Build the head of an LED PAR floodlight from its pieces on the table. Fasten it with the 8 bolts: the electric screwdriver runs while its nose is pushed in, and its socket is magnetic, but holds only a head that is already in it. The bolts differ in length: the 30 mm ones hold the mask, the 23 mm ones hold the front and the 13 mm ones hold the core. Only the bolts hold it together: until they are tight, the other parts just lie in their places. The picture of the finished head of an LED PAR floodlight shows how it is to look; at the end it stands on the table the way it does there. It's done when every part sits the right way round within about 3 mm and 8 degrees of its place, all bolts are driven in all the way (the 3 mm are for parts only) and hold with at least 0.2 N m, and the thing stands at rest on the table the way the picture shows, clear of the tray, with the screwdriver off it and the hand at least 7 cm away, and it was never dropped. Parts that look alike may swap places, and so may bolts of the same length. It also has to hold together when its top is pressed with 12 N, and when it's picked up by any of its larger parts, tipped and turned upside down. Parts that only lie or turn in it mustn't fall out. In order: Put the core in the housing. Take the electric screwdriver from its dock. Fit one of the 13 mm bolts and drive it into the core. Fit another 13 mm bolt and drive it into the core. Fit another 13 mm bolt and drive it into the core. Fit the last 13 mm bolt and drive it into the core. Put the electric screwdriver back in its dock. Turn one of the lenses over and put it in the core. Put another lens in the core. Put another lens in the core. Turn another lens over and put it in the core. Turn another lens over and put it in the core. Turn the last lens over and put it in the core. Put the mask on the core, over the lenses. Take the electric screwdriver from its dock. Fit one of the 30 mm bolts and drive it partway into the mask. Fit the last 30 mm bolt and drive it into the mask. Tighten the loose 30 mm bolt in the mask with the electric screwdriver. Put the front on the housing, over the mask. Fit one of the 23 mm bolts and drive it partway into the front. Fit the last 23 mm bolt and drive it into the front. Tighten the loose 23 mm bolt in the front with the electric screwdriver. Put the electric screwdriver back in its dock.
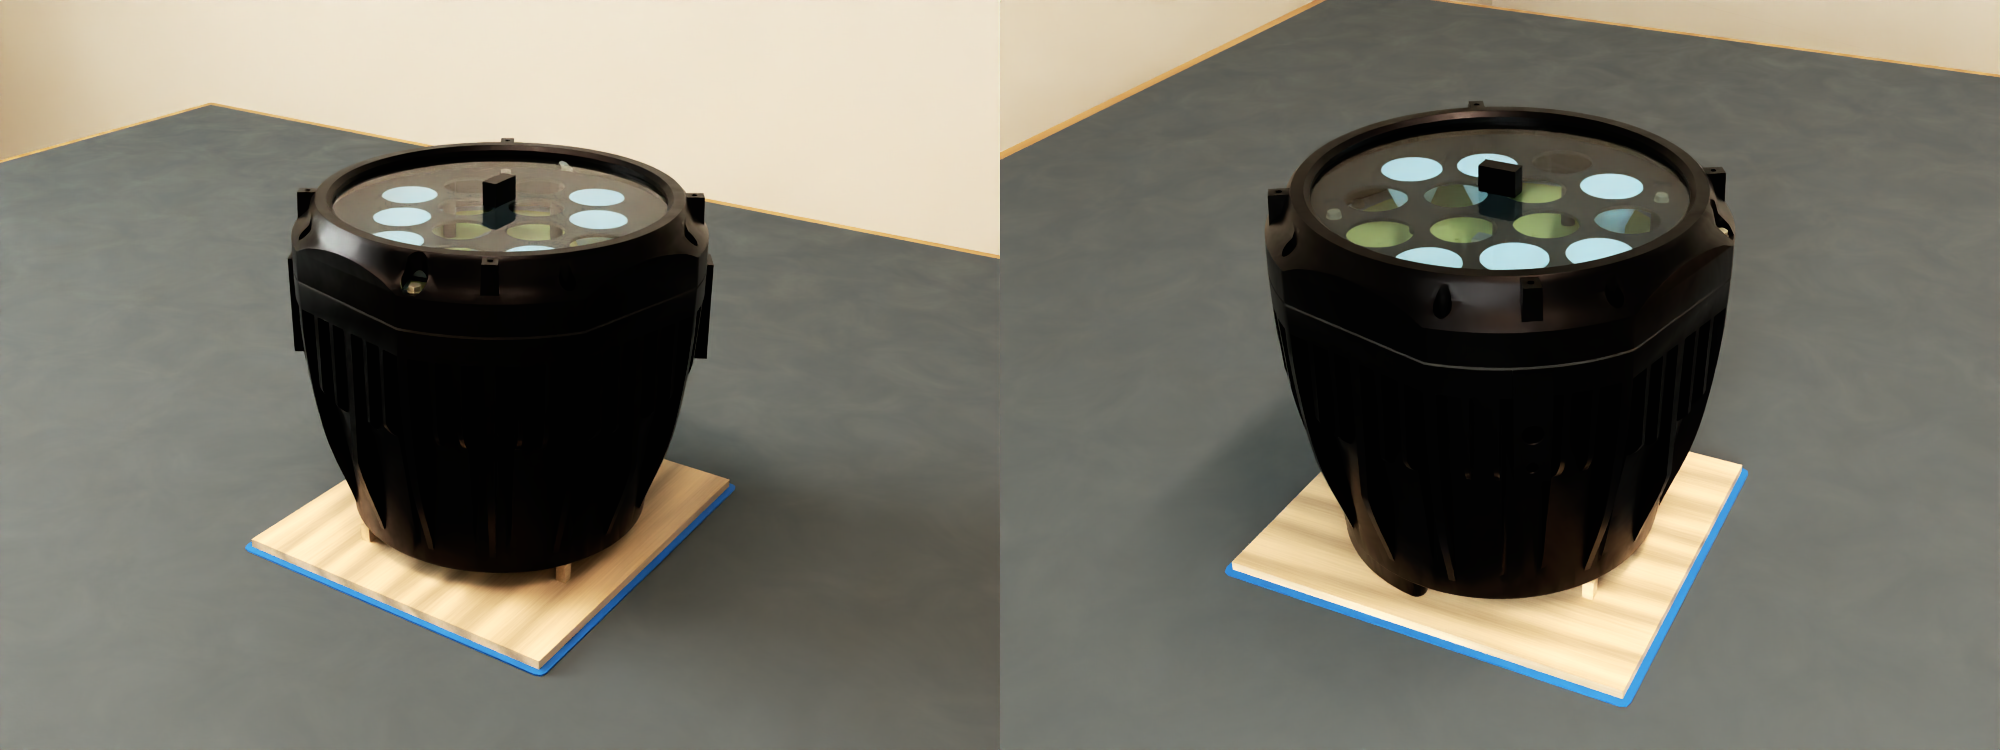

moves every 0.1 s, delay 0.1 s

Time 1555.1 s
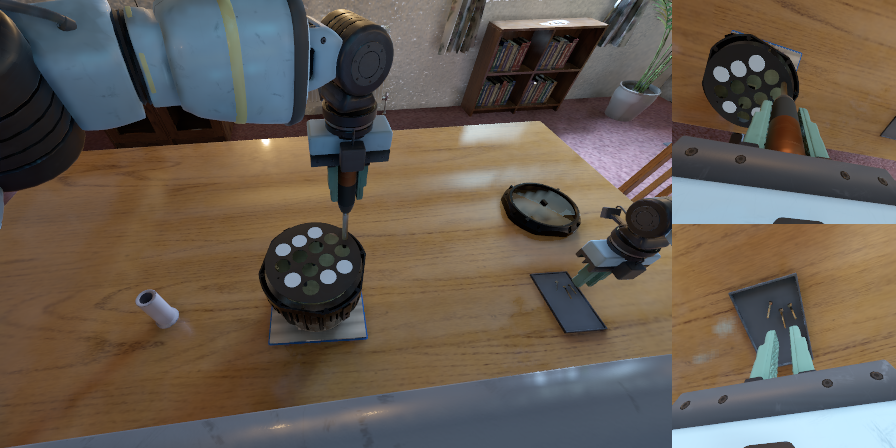C549 R639646333500600499600500505016e639569259 L504585339500600501599500512031e440523297

L500499500
L500495500
L500491500
L500484500
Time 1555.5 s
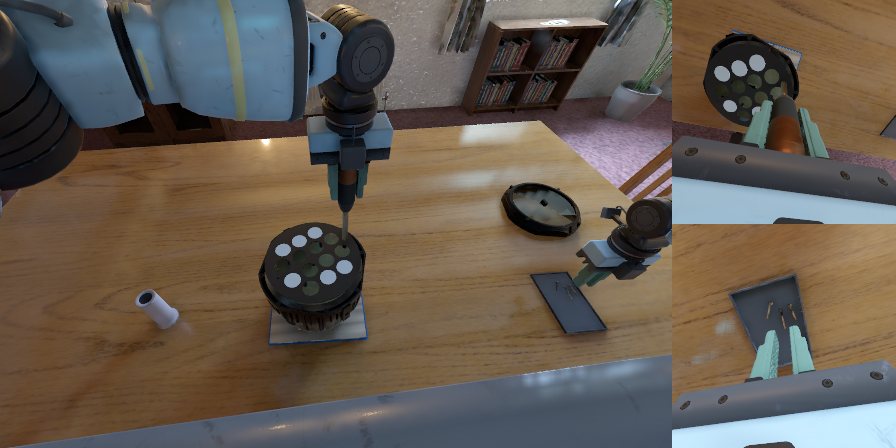C549 R639646332500600499600500505016e639569259 L504583339500600500599500512031e440522296

L499480499
L500479499
L501480499
L501484500
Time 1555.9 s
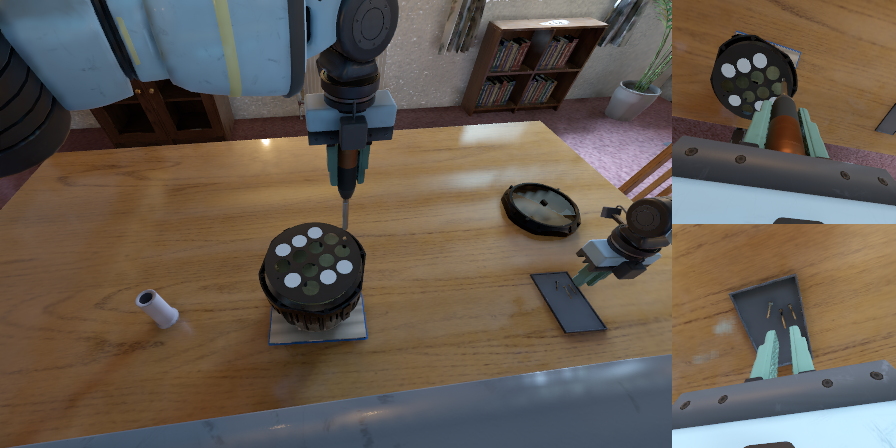C549 R639645333500600499600500505016e639569259 L504575339500600500599500512031e440519296

L500488500
L500493500
hold
hold
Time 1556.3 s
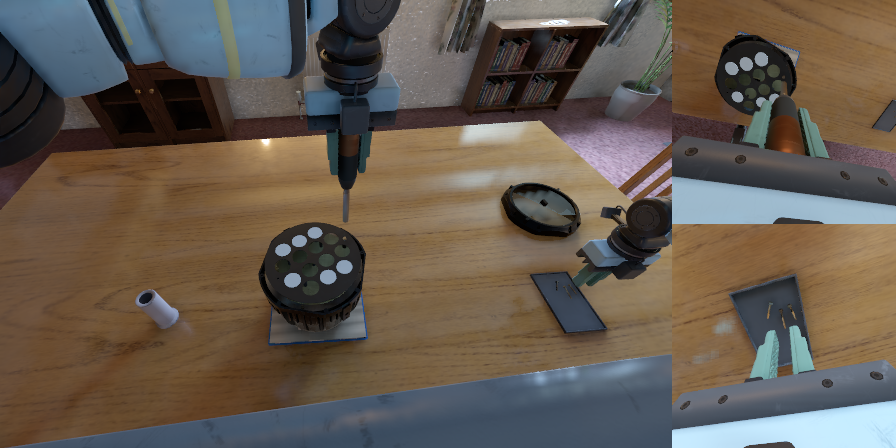C549 R639646333500600499600500505016e639569259 L504571339500600501599500512031e440517295

hold
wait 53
R500500500500500500493
R500502500
R500506500
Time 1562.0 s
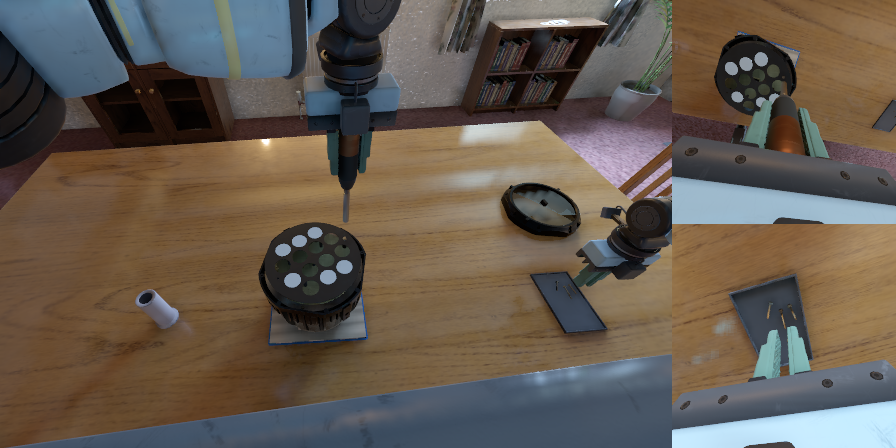C549 R639646332500600499600500505008e639569259 L504571339500600500599500512031e441517295

R499511499
R499514499
R500516500
R500517501
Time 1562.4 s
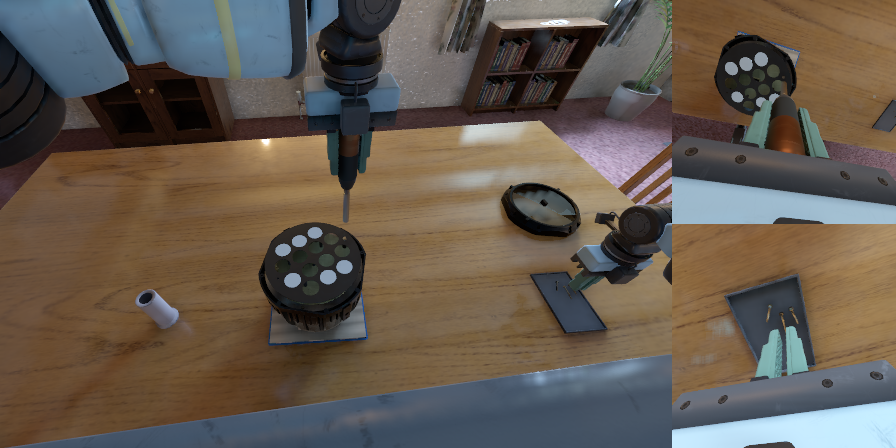C549 R639651332500600499600500505008e638571259 L504571339500600500599500512031e441517295

R499516500
R499513500
R500509499
R501506499
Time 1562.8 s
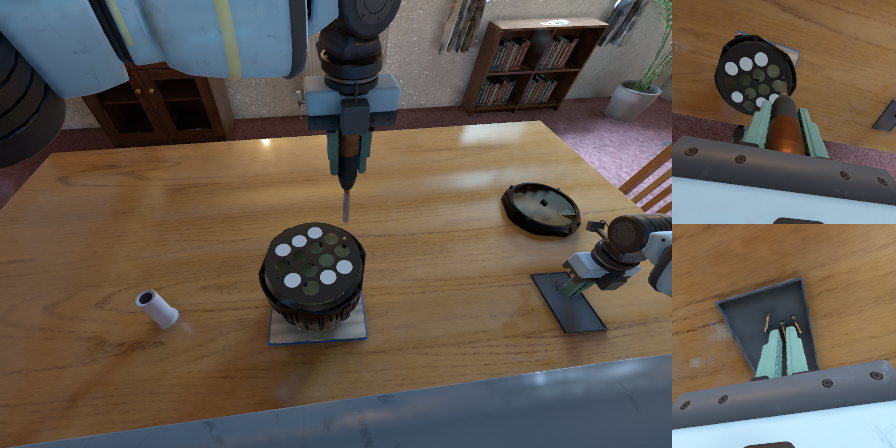C549 R639657333500600499600500505008e636575260 L504571339500600500599500512031e441517295

R501505499
hold
R500502500
R500502500500500500492
hold
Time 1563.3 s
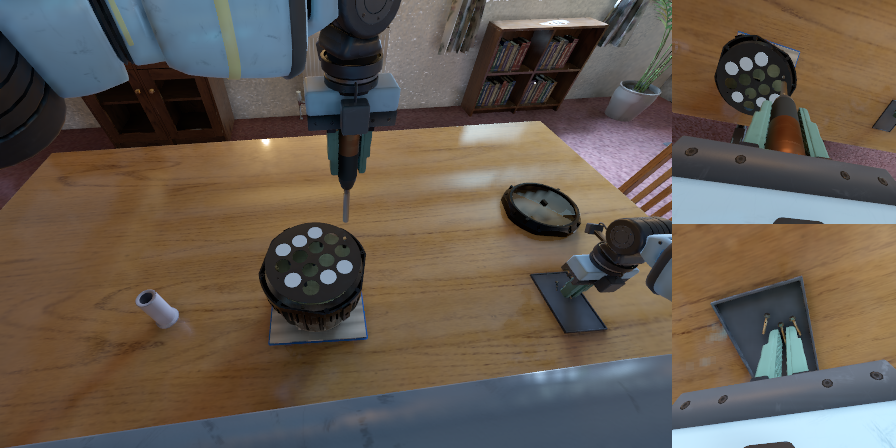C549 R639658332500600499600500505008e636576261 L504571339500600500599500512031e441517295

hold
hold
hold
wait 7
R501500499 L500500498500500498500
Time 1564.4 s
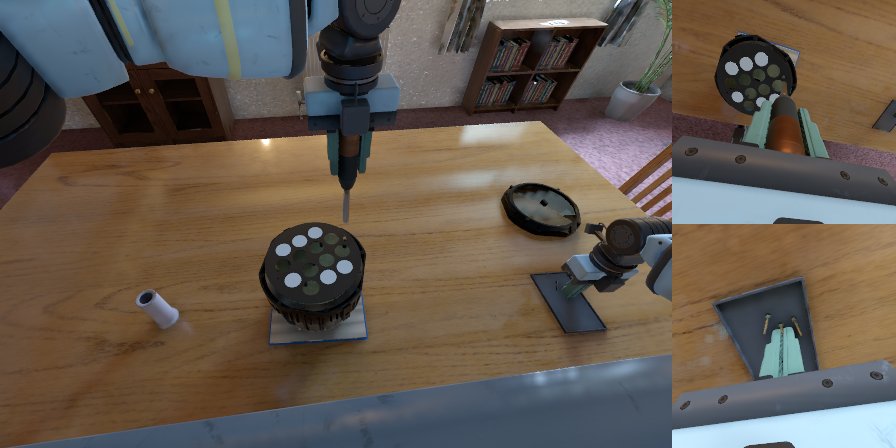C549 R639658332500600500600500505002e636576261 L504571339500600500599500512031e441517295

R501497499 L501501496501500495500e487497499
R496491500500498500500 L501501492501500490500
R489484501502496502500 L501499486502500485500
R483479499503493504500 L500500482503500480500
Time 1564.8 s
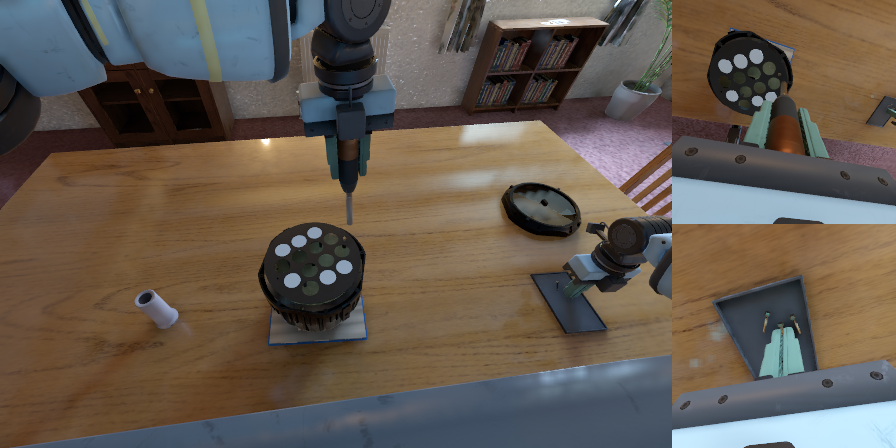C549 R638657332500600500600500506002e636575260 L504571336508600502599492512031e434517294

R476477497504490506500 L500501478503500476500
R467477498506486507500 L500501477502500476500e448516491
R459478499507482509500 L501499479502500478500
R454479500508481510500 L501499484502500483500
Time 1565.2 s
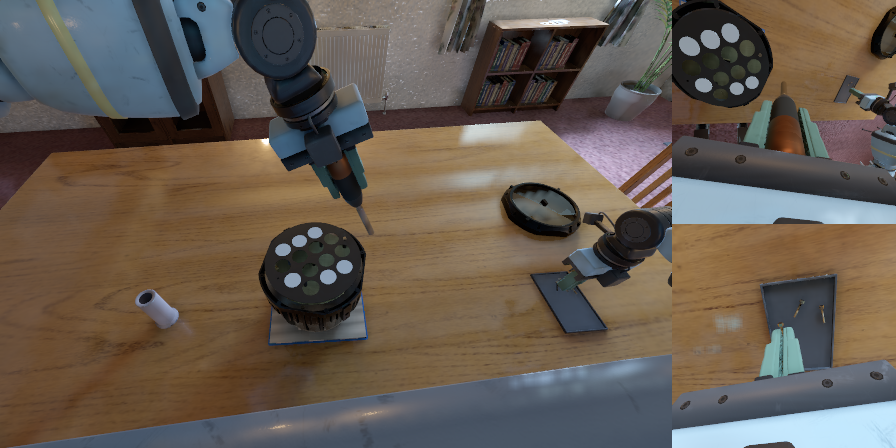C549 R628647332492600506597507522002e640568256 L505572328540591506591460511031e413522292

R451480500508480510500 L500502489501500489500
R450477501508480510500 L500500494501500494500
R448476501508480511500 L500499497
R449476501508480511500
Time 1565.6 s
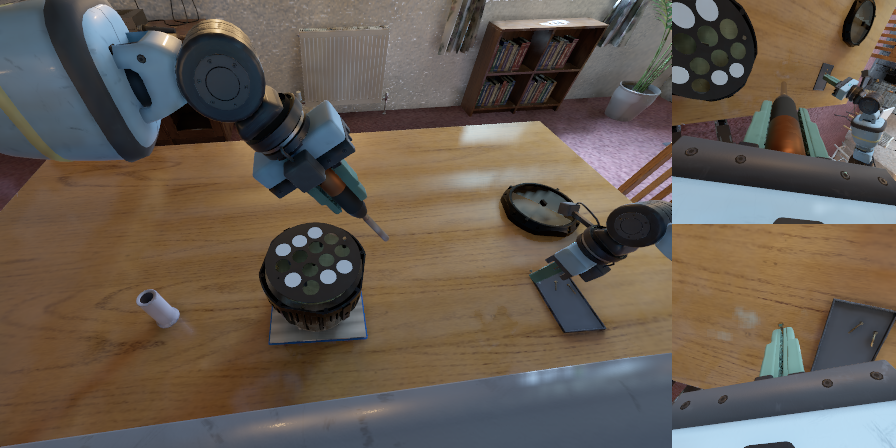C549 R606638332475596513585515551002e642564254 L505573323556582509582443510031e403528290

R452476499508480510500
R453475497508480510500
R451476496508480511500
R451477496508480511500e496510508
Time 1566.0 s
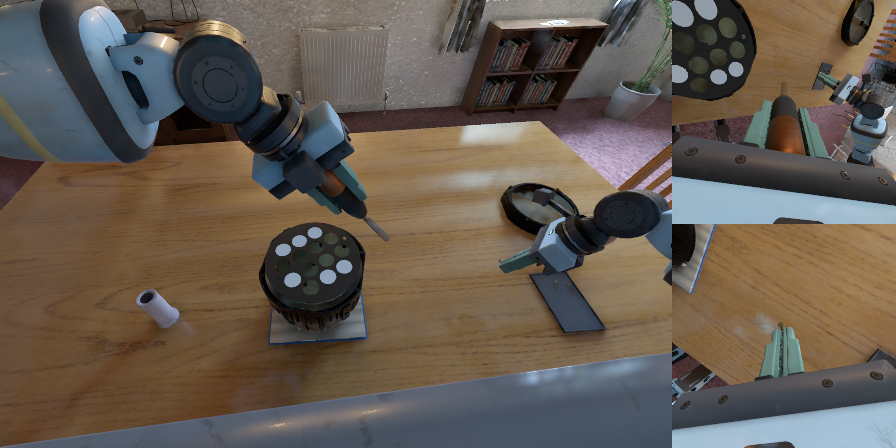C549 R584627332456589513562519576002e641566255 L505573323556582508582443510031e402528290

R452477495508481510500
R453476495509481510500
R452475495509480511500 L500498500500500499500
R451477495508480511500
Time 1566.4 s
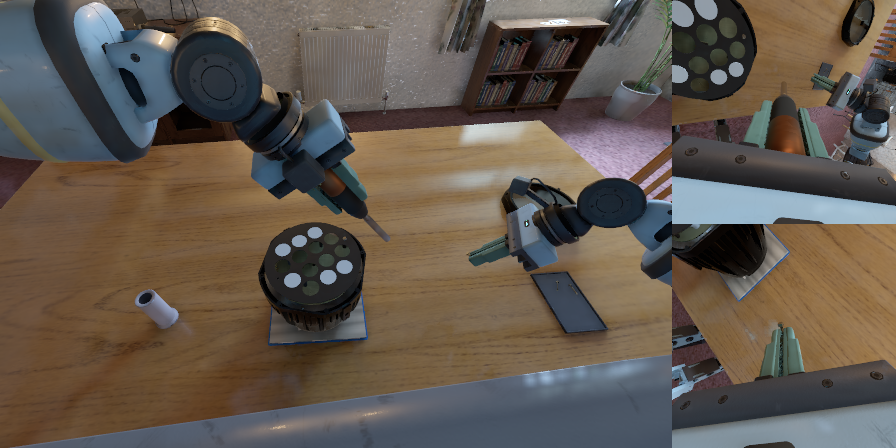C549 R563616329440579509534515593002e638571259 L505572322556582509582443510031e402527289

R451478495508480510500
R454479494507482509500
R459479494507484508500
R465483494505488506500
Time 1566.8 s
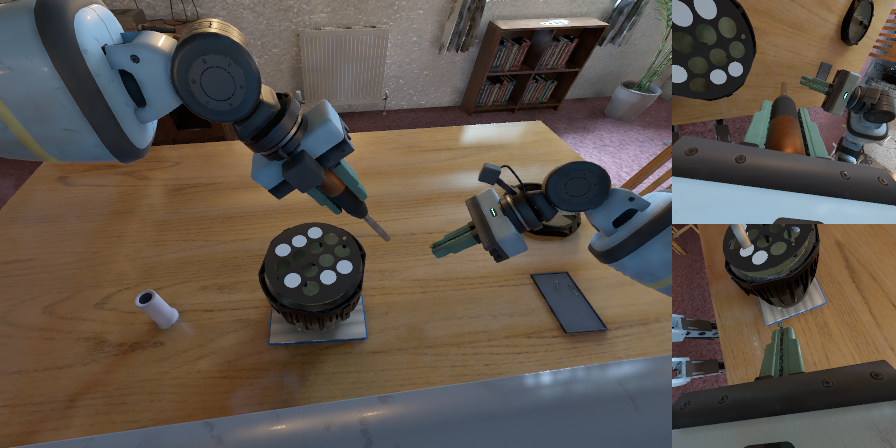C549 R542606327428569497503507600002e629581268 L505572322557582508581443510031e402528289

R472488496503491505500
R480493498502495503500
R488496499501498501500
R494499499
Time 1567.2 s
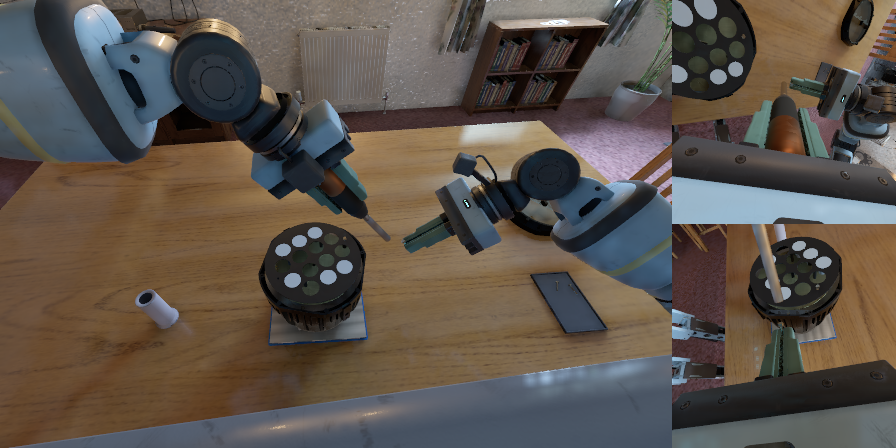C549 R529601325424564490488500599002e622586275 L505572322557582508581443510031e402528289

hold
hold
hold
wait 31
R498500500
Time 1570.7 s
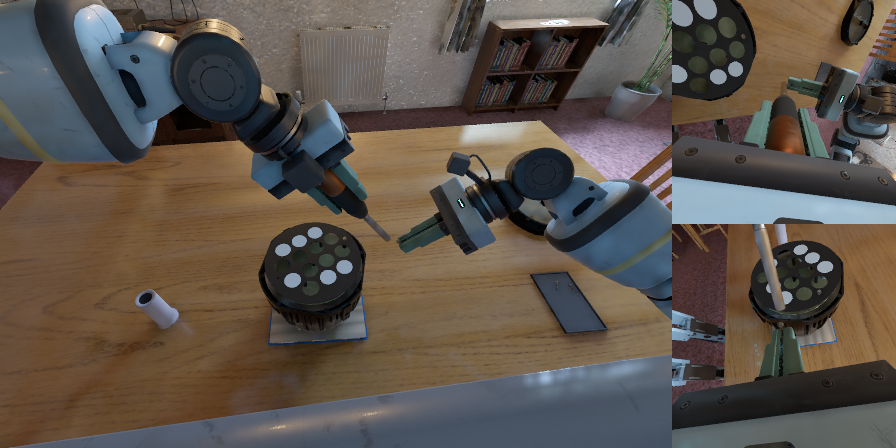C549 R527600325424564490488500599002e621586276 L505572322557582508581443510031e402528289

R494501500
R492501500
R493500500
R495498500
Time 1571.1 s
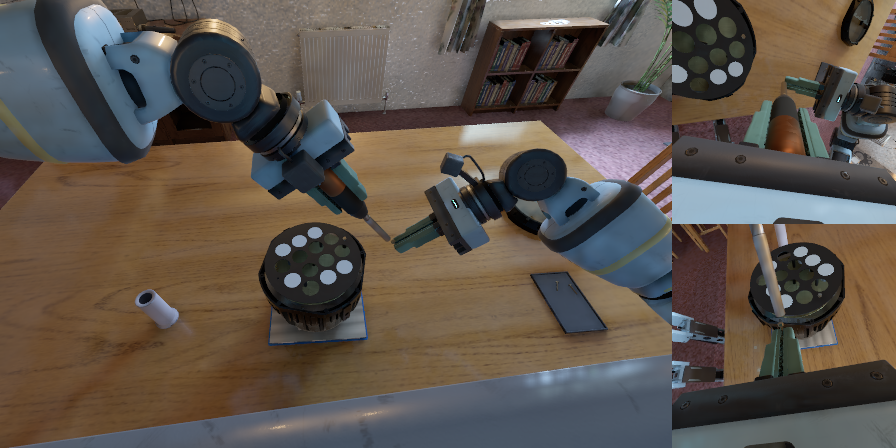C549 R525601325424564490488500599002e620587277 L505572322557582508581443510031e402528289

R496496500
R497496500
R498498501
R498498501
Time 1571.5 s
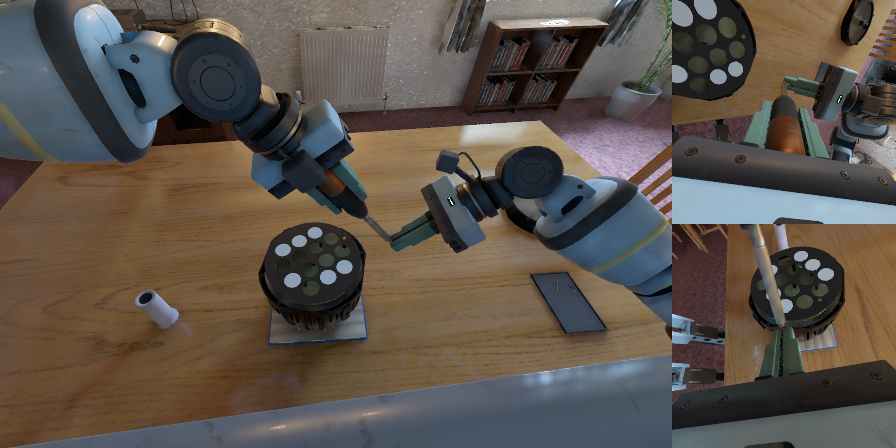C549 R523600325424564490488500599002e619587278 L505572323557582508581443510031e402528289

R499499499
hold
R500499498
hold
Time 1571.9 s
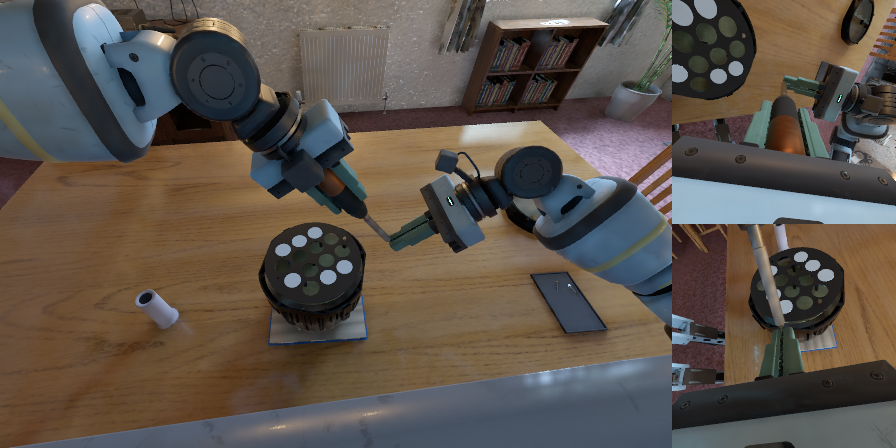C549 R523599325424564490488500599002e618587279 L505572322557582508581443510031e402528289

R501499500
R500499501
R500500501
R499500501
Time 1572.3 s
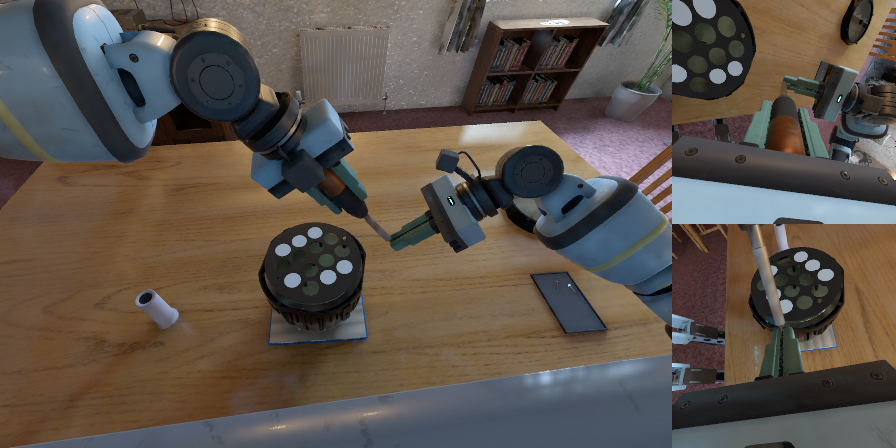C549 R523599325424564490488500599002e618587279 L505572322557582508581442510031e402528289

hold
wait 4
R499499500
R498497499
R497494499
